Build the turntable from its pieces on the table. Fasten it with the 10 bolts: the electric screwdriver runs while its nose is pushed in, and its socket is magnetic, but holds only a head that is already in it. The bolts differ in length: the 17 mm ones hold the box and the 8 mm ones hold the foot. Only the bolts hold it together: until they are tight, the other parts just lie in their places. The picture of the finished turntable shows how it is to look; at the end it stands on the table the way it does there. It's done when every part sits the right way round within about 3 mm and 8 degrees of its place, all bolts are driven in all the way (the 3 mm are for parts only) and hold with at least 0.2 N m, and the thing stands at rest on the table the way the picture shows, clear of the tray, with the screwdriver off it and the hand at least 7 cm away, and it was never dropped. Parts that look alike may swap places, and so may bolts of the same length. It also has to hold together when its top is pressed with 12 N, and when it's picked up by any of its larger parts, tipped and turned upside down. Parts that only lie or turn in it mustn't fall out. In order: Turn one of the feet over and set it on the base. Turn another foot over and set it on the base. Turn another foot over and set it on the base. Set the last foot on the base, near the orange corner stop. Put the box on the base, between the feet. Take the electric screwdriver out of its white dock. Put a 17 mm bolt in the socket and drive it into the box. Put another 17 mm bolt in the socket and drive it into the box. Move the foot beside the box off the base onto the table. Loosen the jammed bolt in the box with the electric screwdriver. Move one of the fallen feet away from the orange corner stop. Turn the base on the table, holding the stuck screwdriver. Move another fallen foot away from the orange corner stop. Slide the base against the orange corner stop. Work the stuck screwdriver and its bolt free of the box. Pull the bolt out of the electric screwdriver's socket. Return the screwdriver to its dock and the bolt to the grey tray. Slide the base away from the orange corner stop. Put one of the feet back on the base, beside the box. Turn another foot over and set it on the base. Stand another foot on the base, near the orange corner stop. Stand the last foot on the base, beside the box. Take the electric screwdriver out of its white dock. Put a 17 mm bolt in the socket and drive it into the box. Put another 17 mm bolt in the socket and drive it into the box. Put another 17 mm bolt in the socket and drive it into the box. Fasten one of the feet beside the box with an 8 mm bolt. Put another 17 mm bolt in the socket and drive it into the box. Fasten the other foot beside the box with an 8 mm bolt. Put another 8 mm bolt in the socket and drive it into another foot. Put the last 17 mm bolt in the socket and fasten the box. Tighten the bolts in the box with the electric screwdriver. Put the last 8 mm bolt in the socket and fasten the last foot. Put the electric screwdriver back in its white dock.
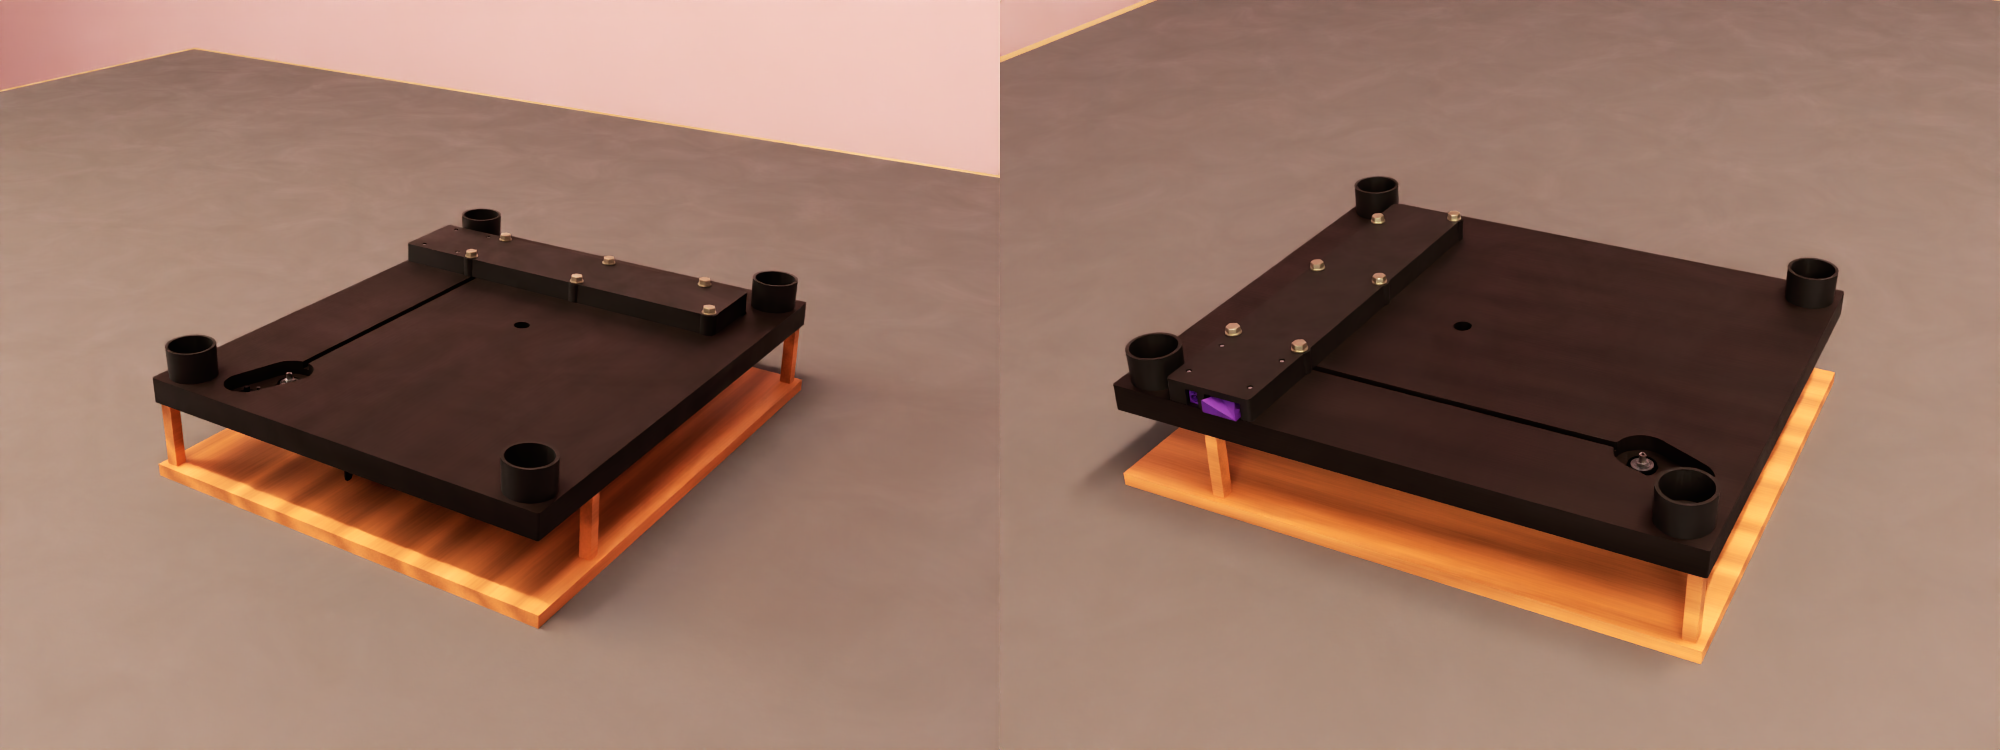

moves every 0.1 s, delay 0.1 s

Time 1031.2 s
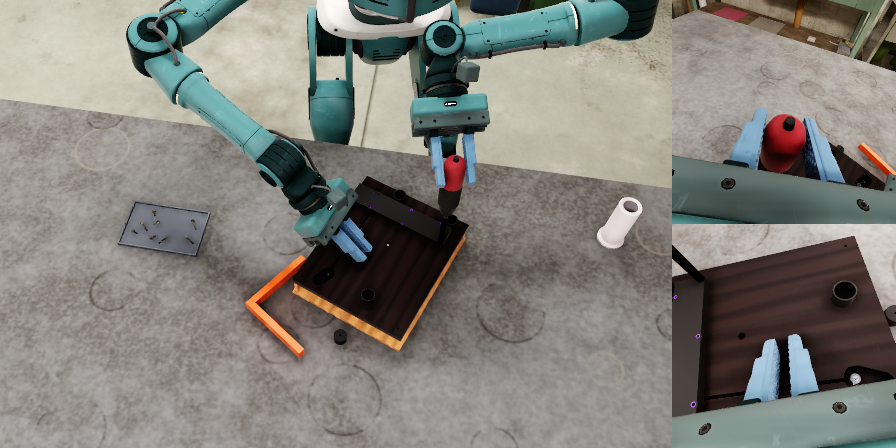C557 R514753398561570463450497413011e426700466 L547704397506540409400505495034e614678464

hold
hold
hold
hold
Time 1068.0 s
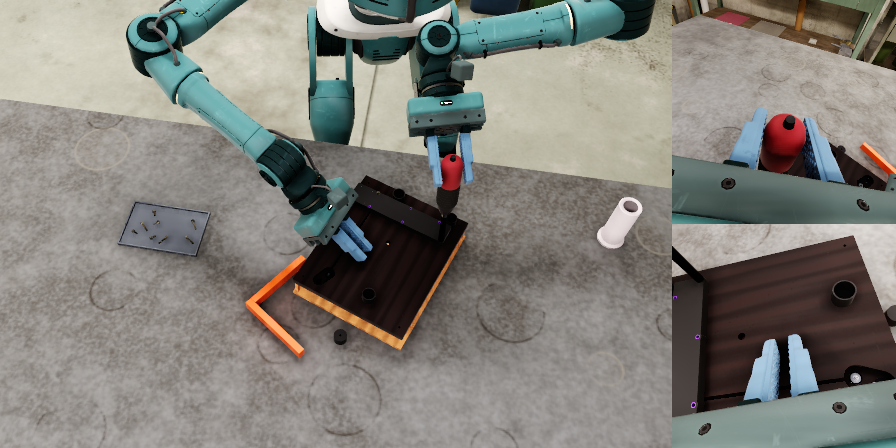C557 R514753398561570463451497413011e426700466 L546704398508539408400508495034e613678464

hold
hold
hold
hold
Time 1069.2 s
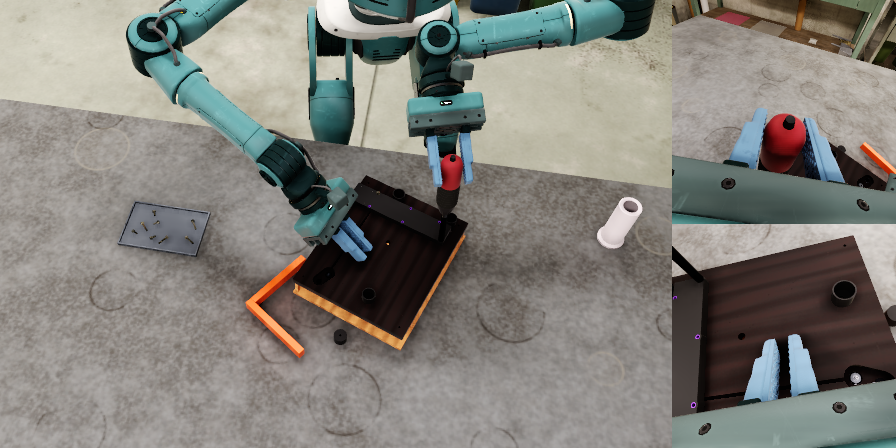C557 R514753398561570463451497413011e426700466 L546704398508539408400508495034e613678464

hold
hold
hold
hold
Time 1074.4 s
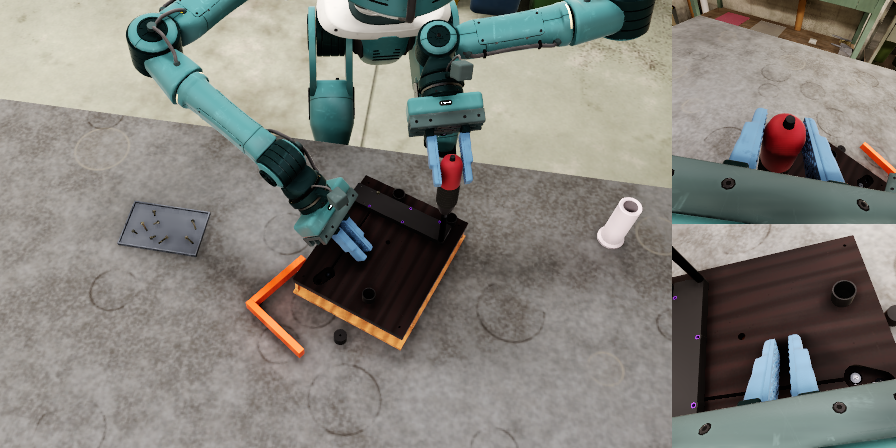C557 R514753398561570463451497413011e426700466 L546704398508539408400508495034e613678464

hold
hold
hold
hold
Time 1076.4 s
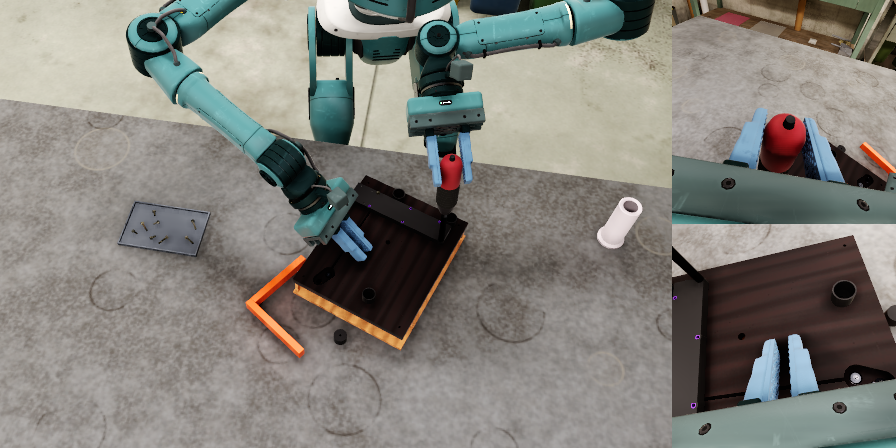C557 R514753398561570464451497413011e426700466 L546704398508539408400508495034e613678464

hold
hold
hold
hold
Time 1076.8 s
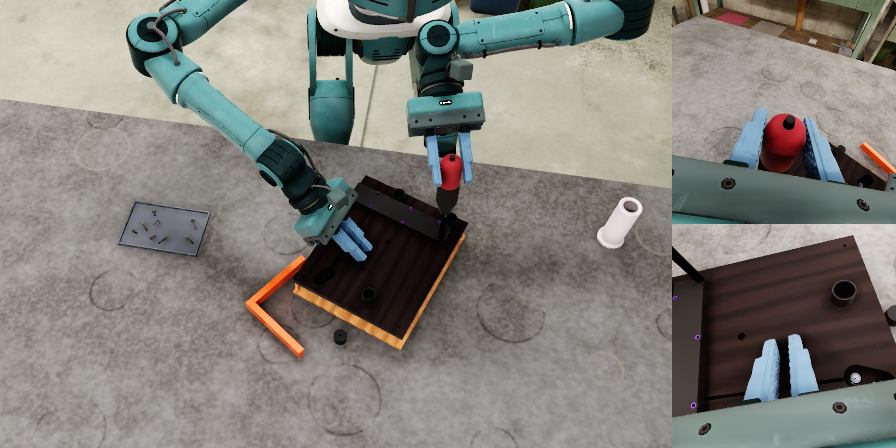C557 R514753398561570464451497413011e426700466 L546704398508539408400508495034e613678464

hold
hold
hold
hold
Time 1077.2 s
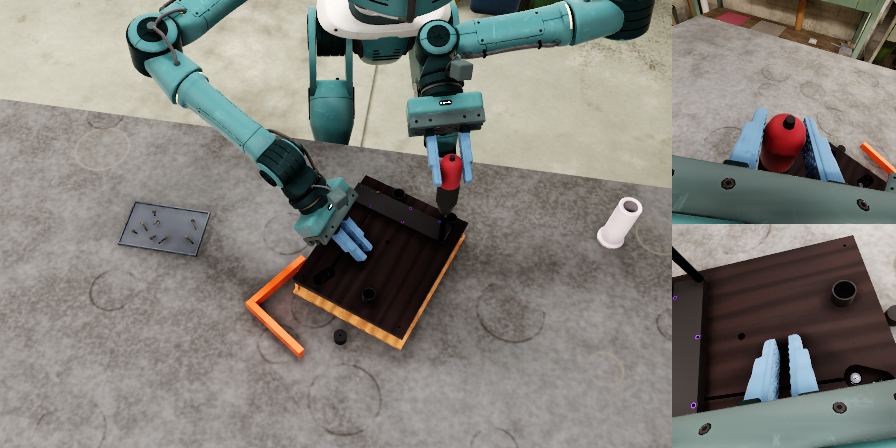C557 R514753398561570464451497413011e426700466 L546704398508539408400508495034e613678464

hold
hold
hold
hold
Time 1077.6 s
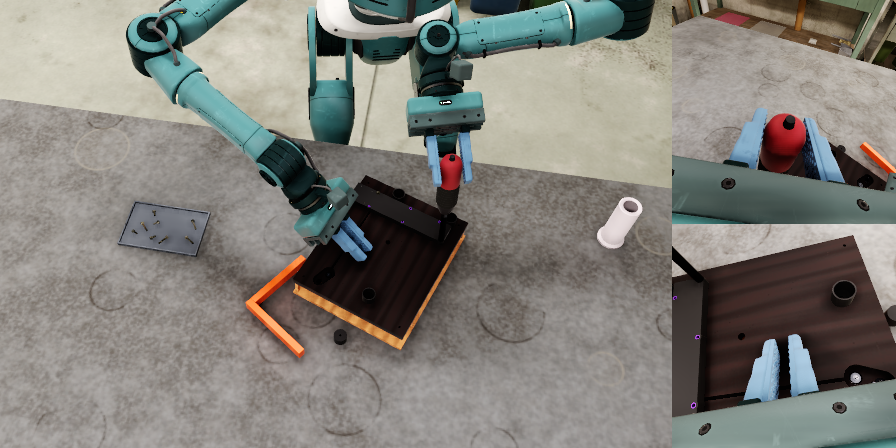C557 R514753398561570463451497413011e426700466 L546704398508539408400508495034e613678464

hold
hold
hold
hold
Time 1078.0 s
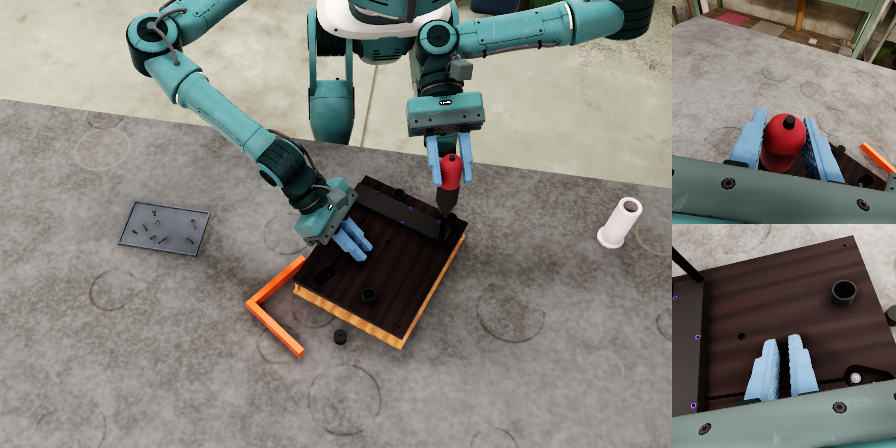C557 R514753398561570464451497413011e426700466 L546704398508539408400508495034e613678464

L495502505
L495502506
hold
L495502506
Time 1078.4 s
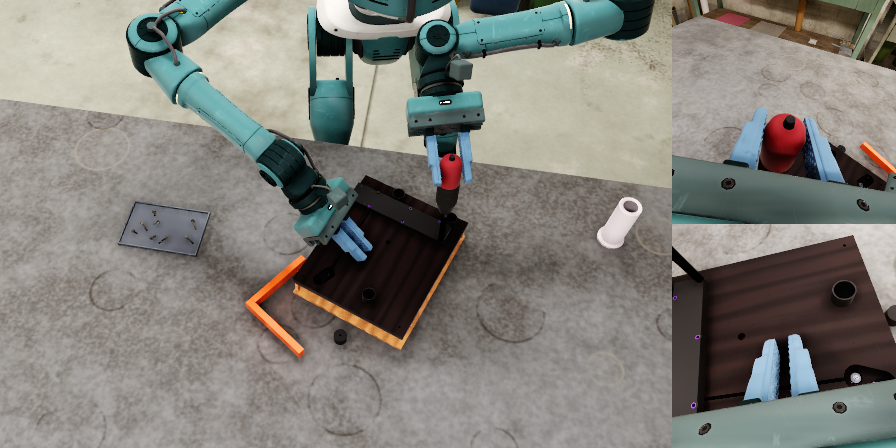C557 R514753398561570464451497413011e426700466 L546704398508539408400508495034e613678464

L495502506501501499500
hold
hold
hold
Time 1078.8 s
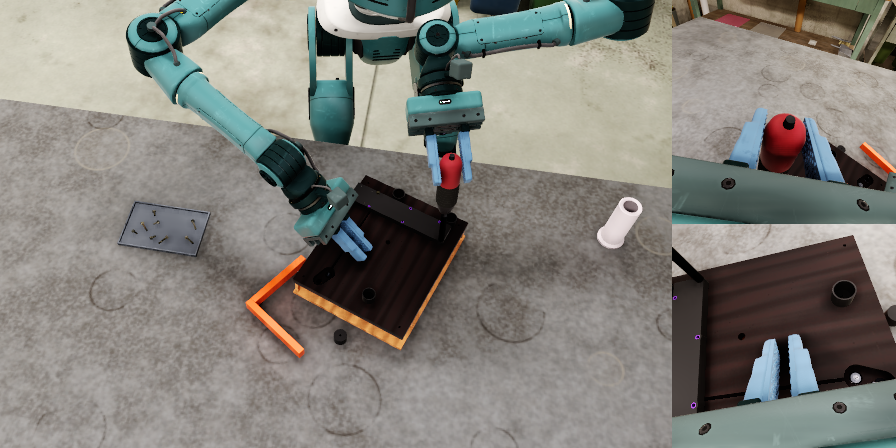C557 R514753398561570464451497413011e426700466 L546704398508538408400508495034e613678464

hold
hold
hold
hold
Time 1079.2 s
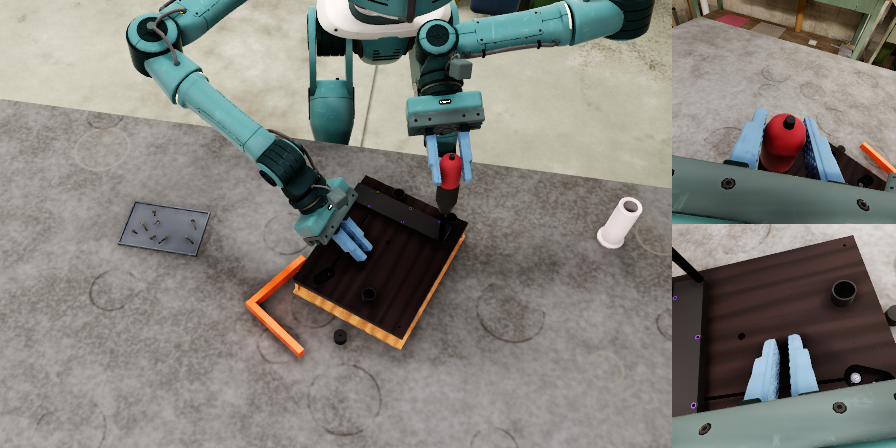C557 R514753398561570464451497413011e426700466 L546704398508538408400508495034e613678464

hold
hold
hold
hold
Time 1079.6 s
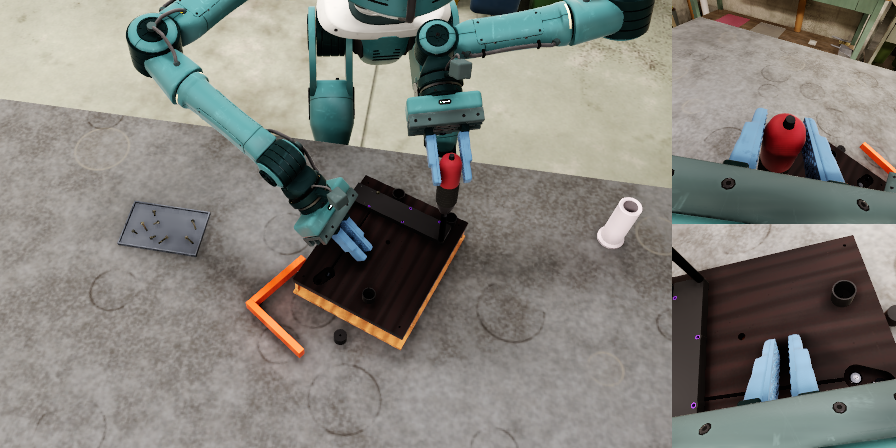C557 R514753398561570464451497413011e426700466 L546704398508538408400508495034e613678464

hold
hold
hold
hold
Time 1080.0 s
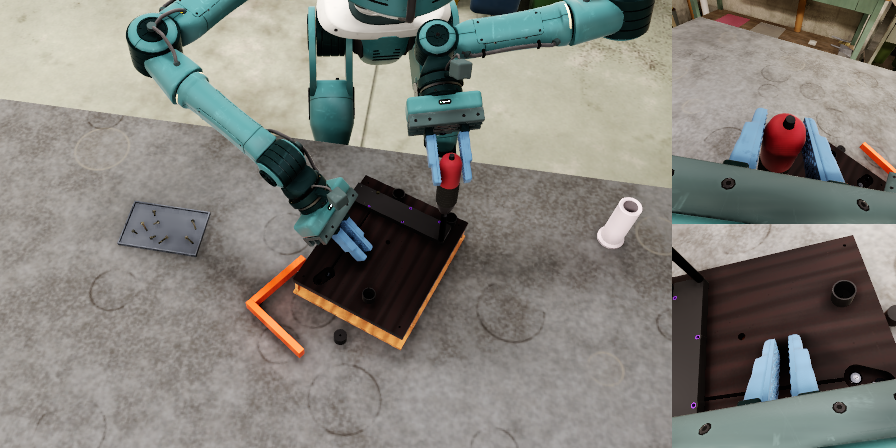C557 R514753398561570464451497413011e426700466 L546704398508538408400508495034e613678464

hold
hold
hold
hold
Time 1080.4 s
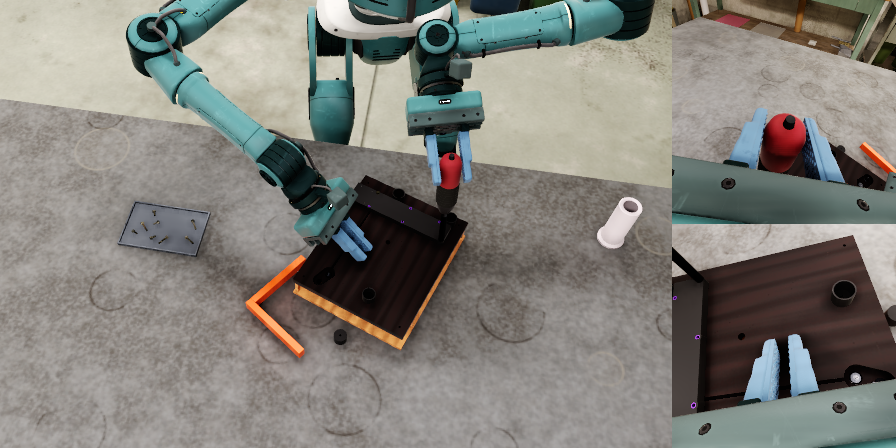C557 R514753398561570464451497413011e426700466 L546704398508538408400508495034e613678464

hold
hold
hold
hold
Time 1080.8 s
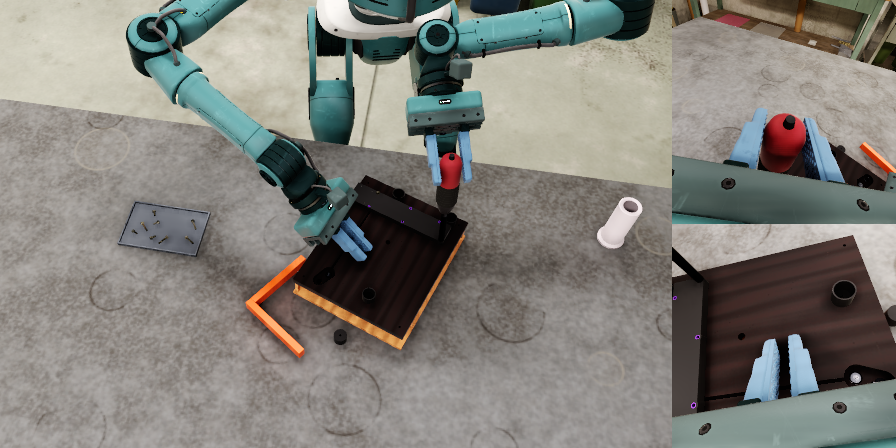C557 R514753398561570464451497413011e426700466 L546704398508538408400508495034e613678464

hold
hold
hold
hold
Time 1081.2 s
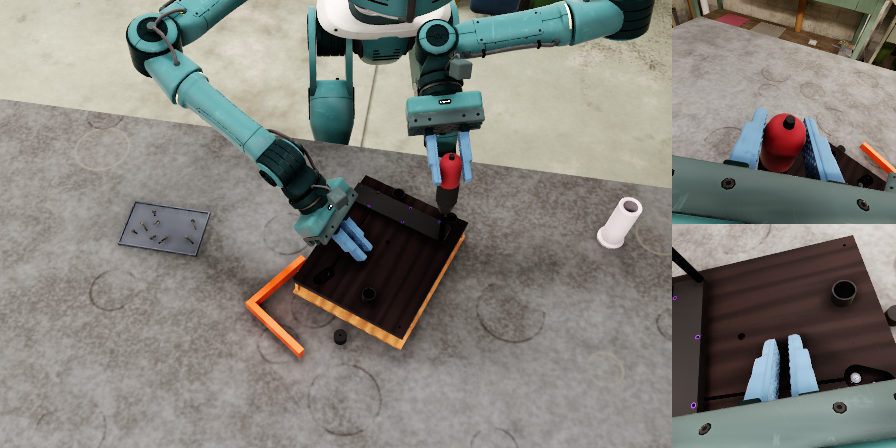C557 R514753398561570464451497413011e426700466 L546704398508538408400508495034e613678464

hold
hold
hold
hold
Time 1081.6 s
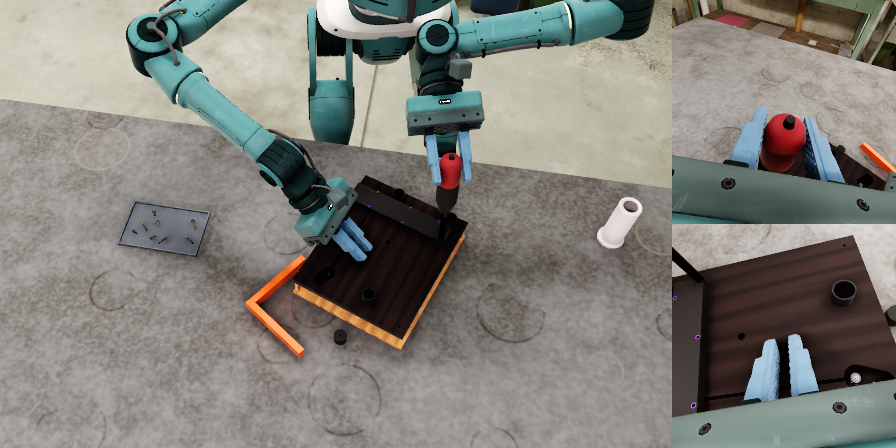C557 R514753398561570464451497413011e426700466 L546704398508538408400508495034e613678464

hold
hold
hold
hold
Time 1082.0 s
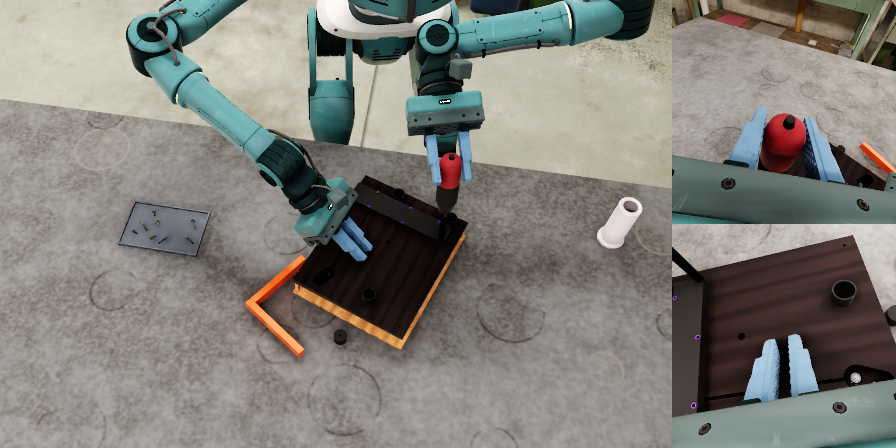C557 R514753398561570464451497413011e426700466 L546704398508538408400508495034e613678464

hold
hold
hold
hold
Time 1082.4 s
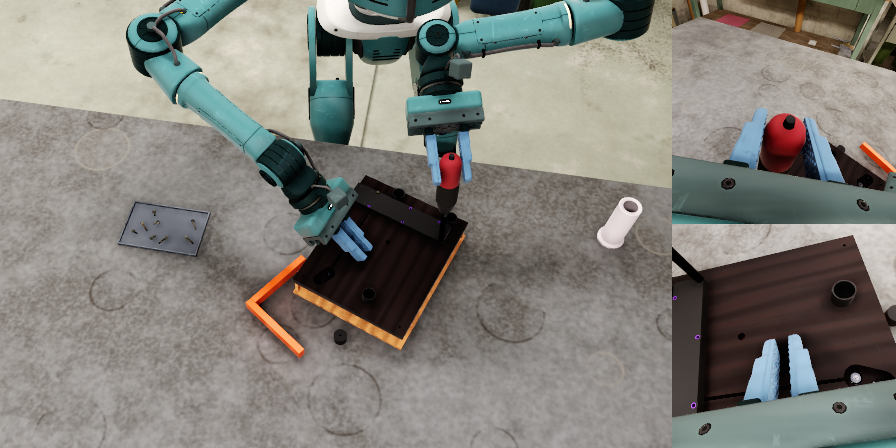C557 R514753398561570464451497413011e426700466 L546704398508538408400508495034e613678464

hold
hold
hold
hold
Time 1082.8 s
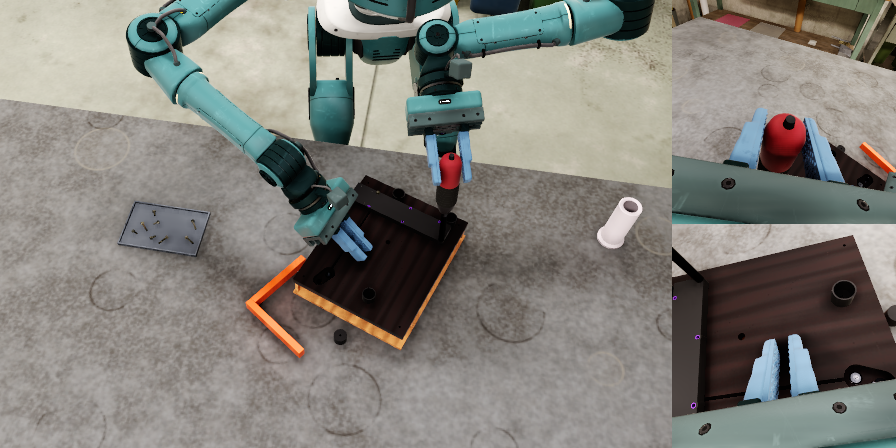C557 R514753398561570464451497413011e426700466 L546704398508538408400508495034e613678464

hold
hold
hold
hold
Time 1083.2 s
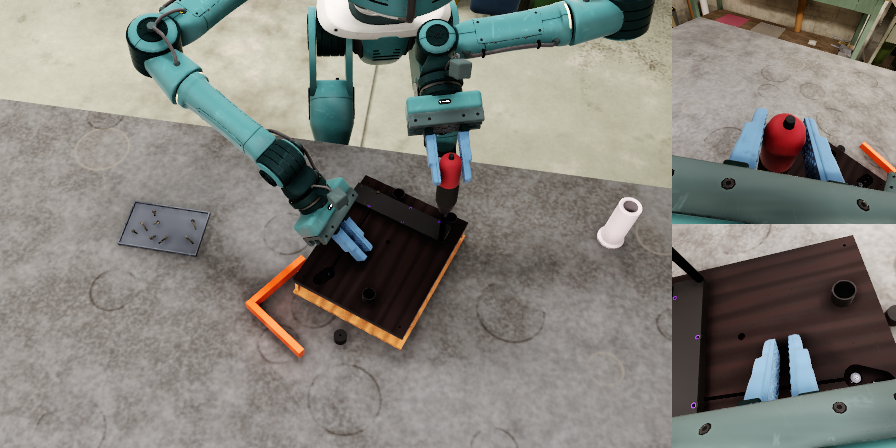C557 R514753398561570464451497413011e426700466 L546704398508538408400508495034e613678464

hold
hold
hold
hold
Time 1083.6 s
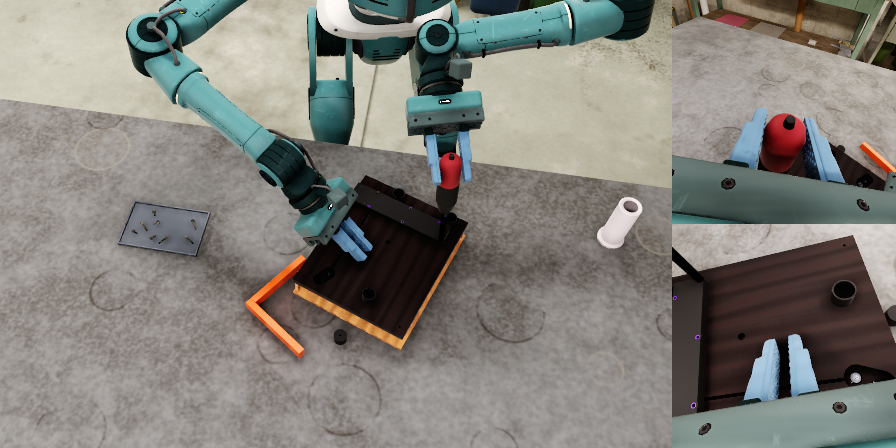C557 R514753398561570464451497413011e426700466 L546704398508538408400508495034e613678464

hold
hold
hold
hold
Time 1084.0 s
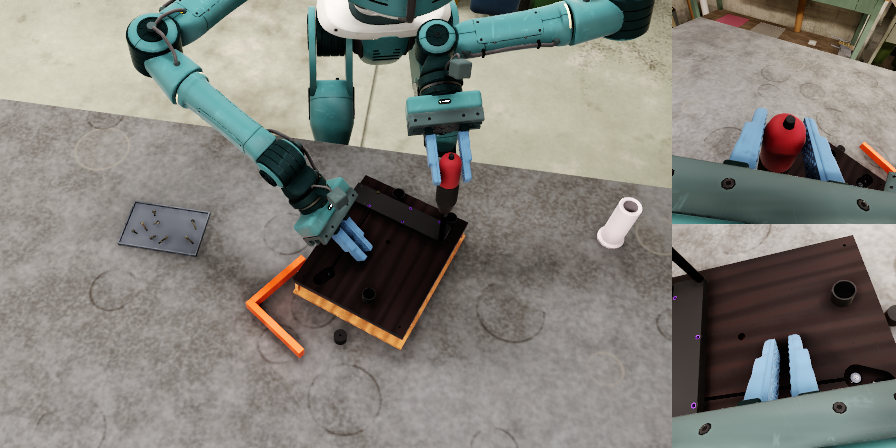C557 R514753398561570464451497413011e426700466 L546704398508538408400508495034e613678464

hold
hold
hold
hold
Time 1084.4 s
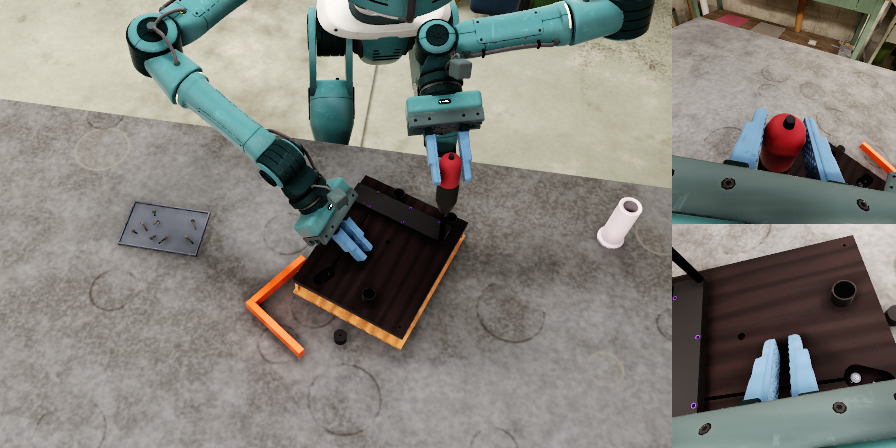C557 R514753398561570464451497413011e426700466 L546704398508538408400508495034e613678464

hold
hold
hold
hold
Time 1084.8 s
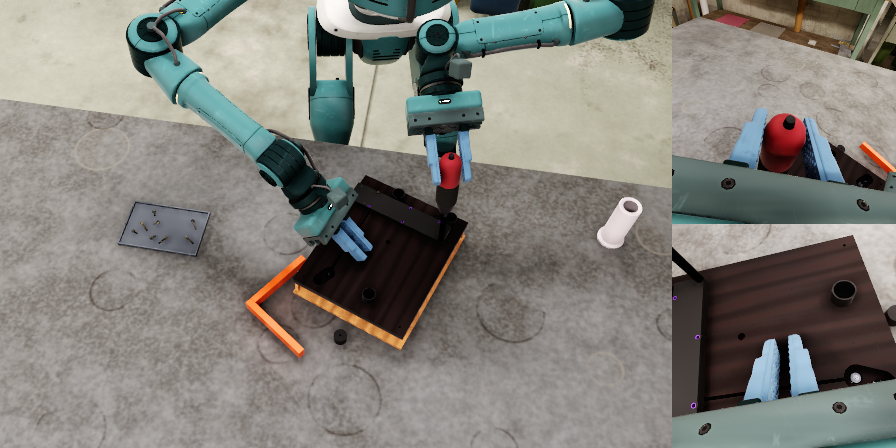C557 R514753398561570464451497413011e426700466 L546704398508538408400508495034e613678464

hold
hold
hold
hold
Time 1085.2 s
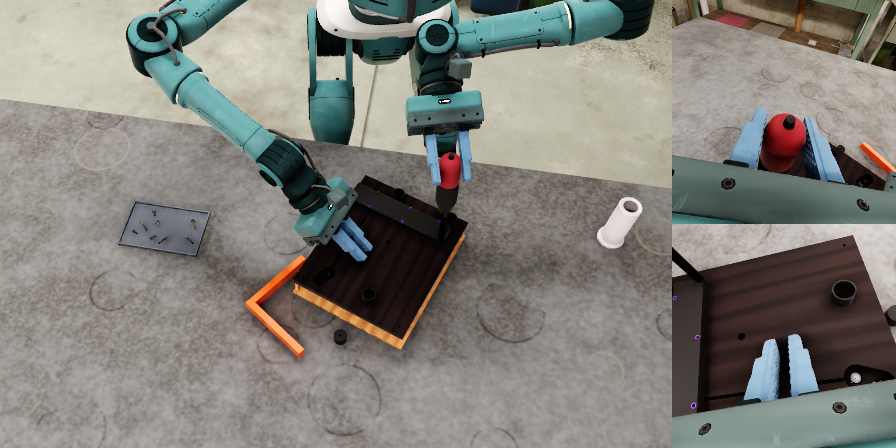C557 R514753398561570464451497413011e426700466 L546704398508538408400508495034e613678464

hold
hold
hold
hold
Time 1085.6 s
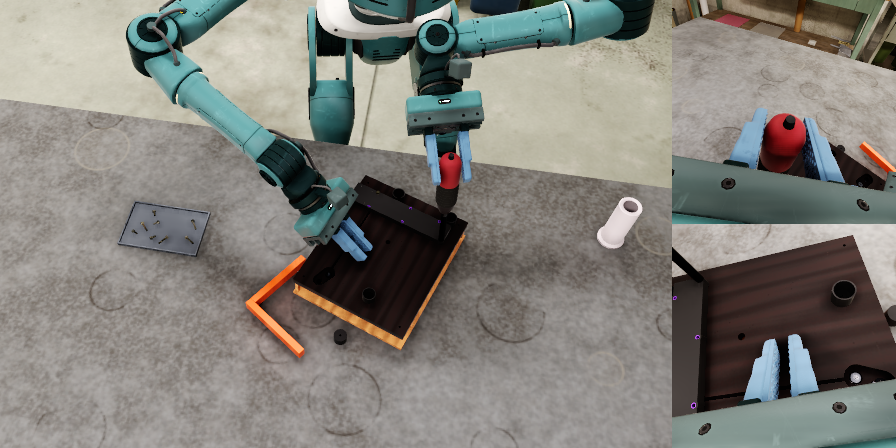C557 R514753398561570464451497413011e426700466 L546704398508538408400508495034e613678464

hold
hold
hold
hold
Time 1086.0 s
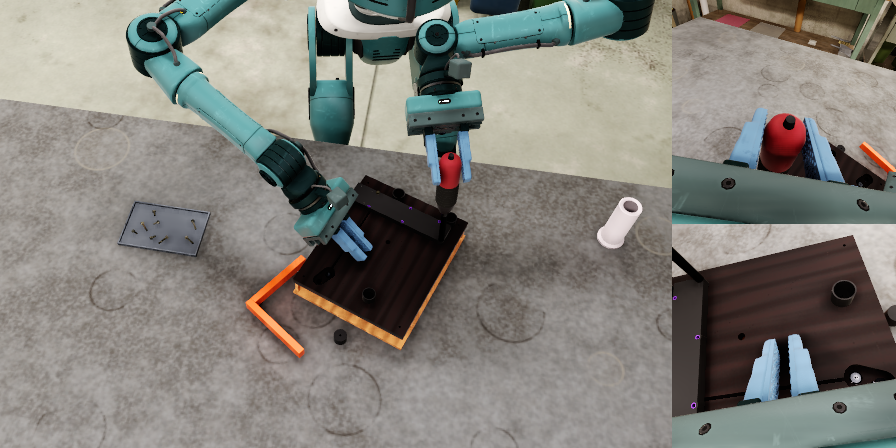C557 R514753398561570464451497413011e426700466 L546704398508538408400508495034e613678464

hold
hold
hold
hold
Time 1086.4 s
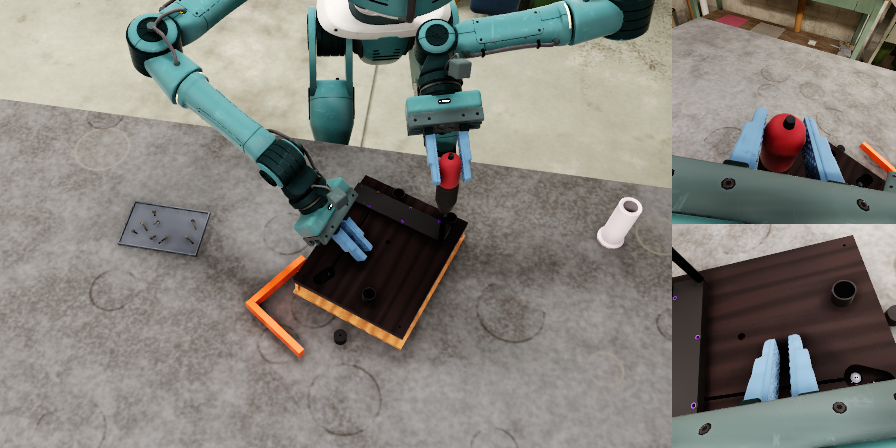C557 R514753398561570464451497413011e426700466 L546704398508538408400508495034e613678464

hold
hold
hold
hold
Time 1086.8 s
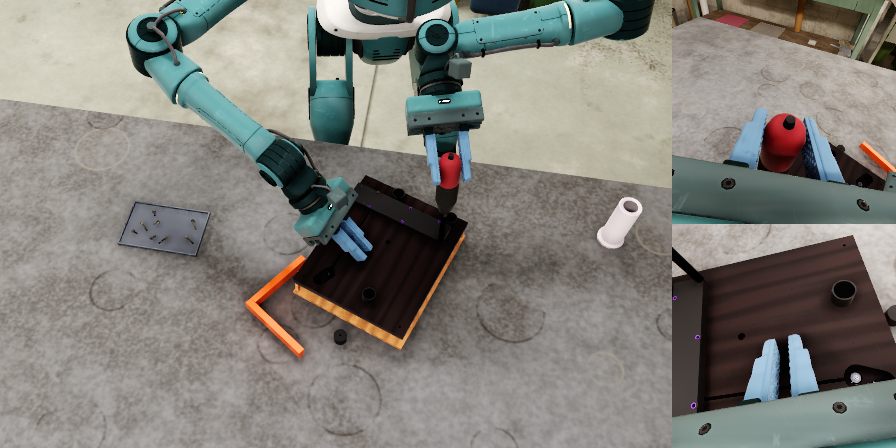C557 R514753398561570464451497413011e426700466 L546704398508538408400508495034e613678464

hold
hold
hold
hold
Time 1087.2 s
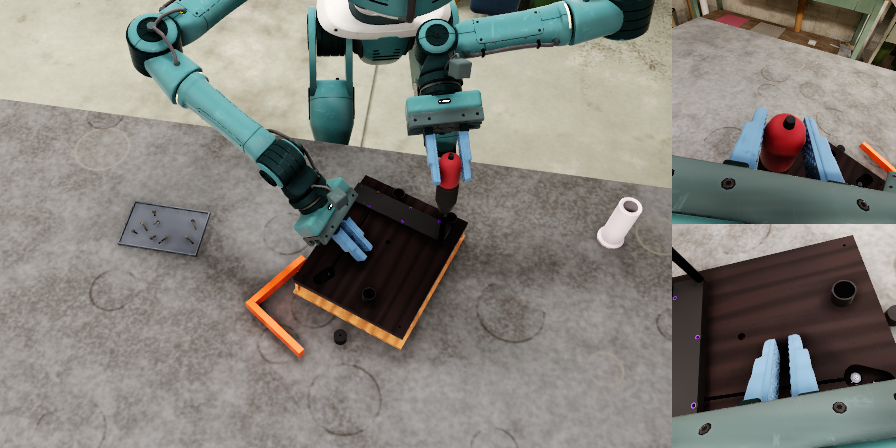C557 R514753398561570464451497413011e426700466 L546704398508538408400508495034e613678464

hold
hold
hold
hold
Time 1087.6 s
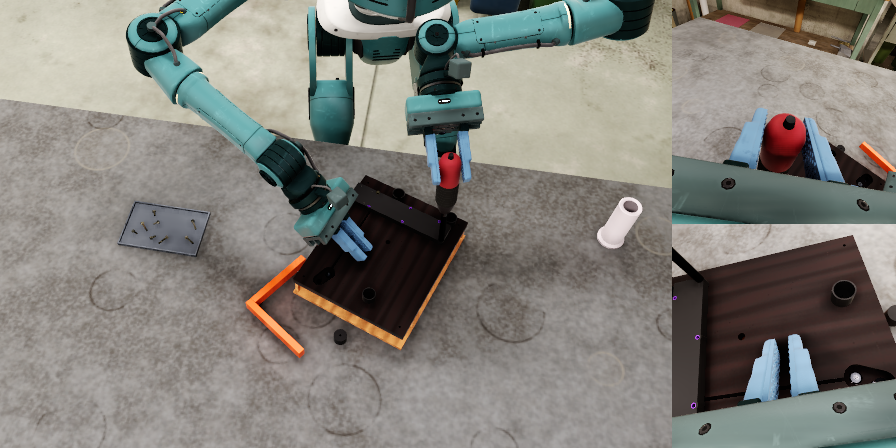C557 R514753398561570464451498413011e426700466 L546704398508538408400508495034e613678464

hold
hold
hold
hold
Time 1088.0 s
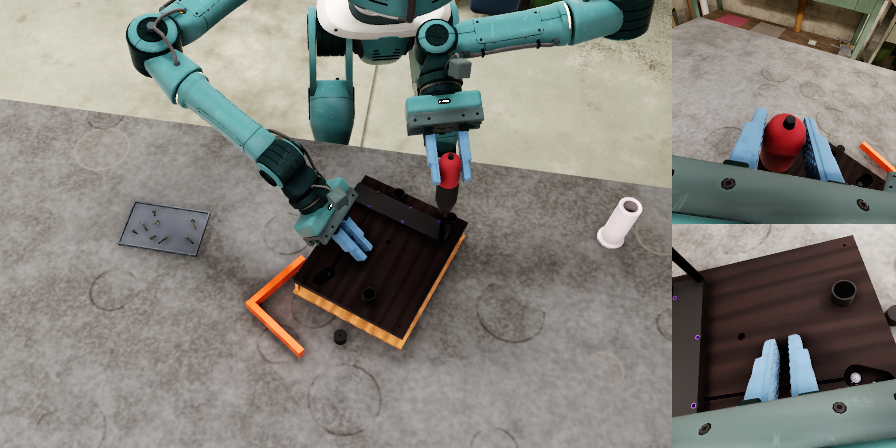C557 R514753398561570464451497413011e426700466 L546704398508538408400508495034e613678464

hold
hold
hold
hold
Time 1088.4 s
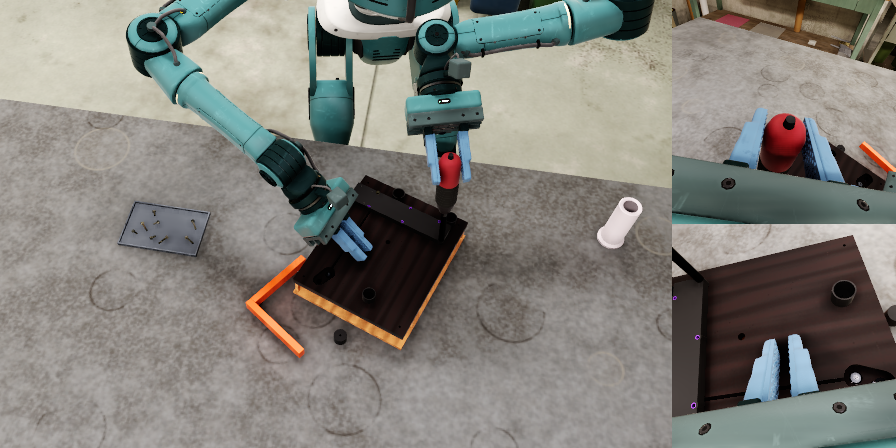C557 R514753398561570464451497413011e426700466 L546704398508538408400508495034e613678464

hold
hold
hold
hold
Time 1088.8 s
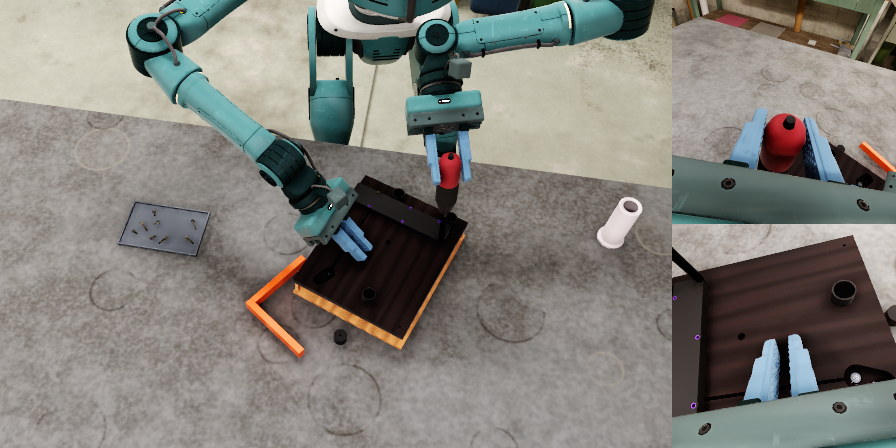C557 R514753398561570464451497413011e426700466 L546704398508538408400508495034e613678464

hold
hold
hold
hold
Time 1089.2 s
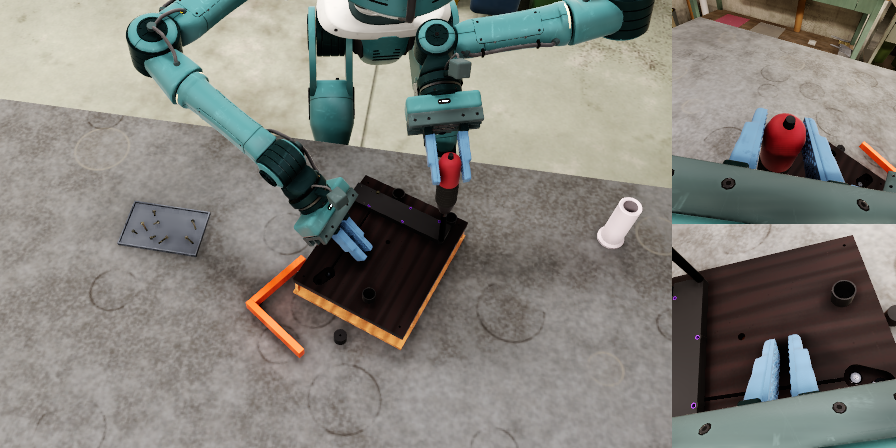C557 R514753398561570464451497413011e426700466 L546704398508538408400508495034e613678464

hold
hold
hold
hold
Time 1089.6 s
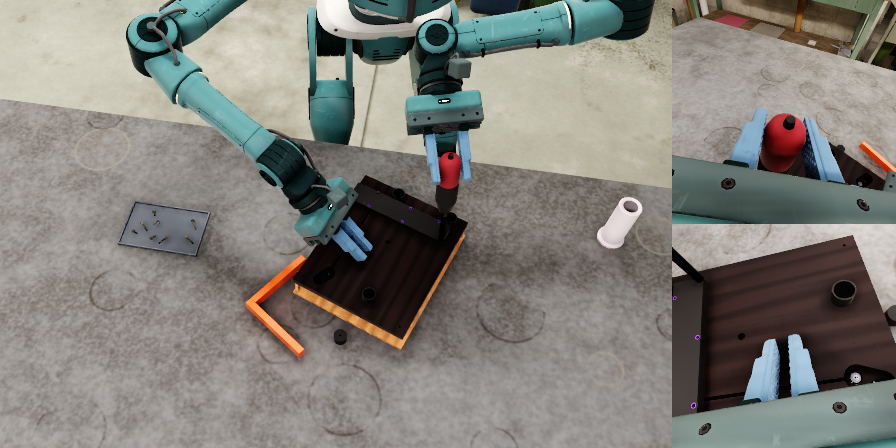C557 R514753398561570464451497413011e426700466 L546704398508538408400508495034e613678464

hold
hold
hold
hold
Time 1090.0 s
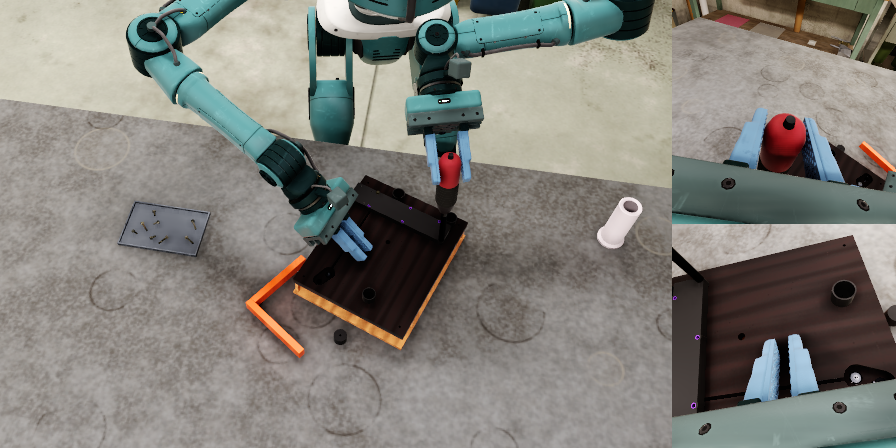C557 R514753398561570464451497413011e426700466 L546704398508538408400508495034e613678464

hold
hold
hold
hold
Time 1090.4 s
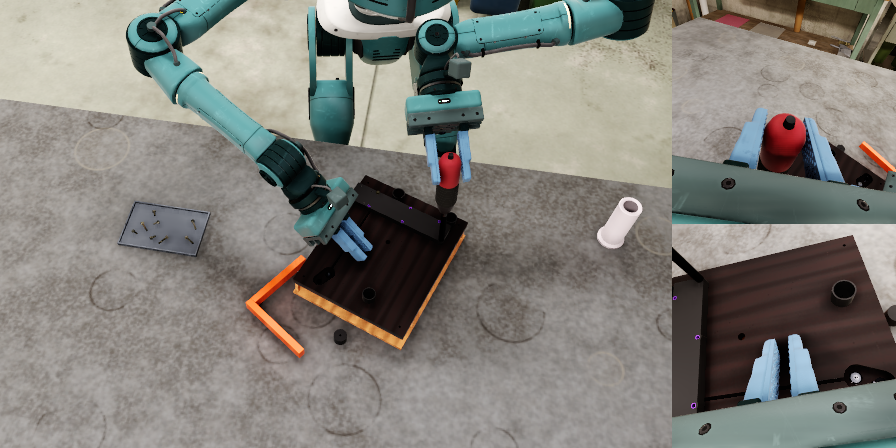C557 R514753398561570464451497413011e426700466 L546704398508538408400508495034e613678464

hold
L496502504501501498500
L495503505
L495503506
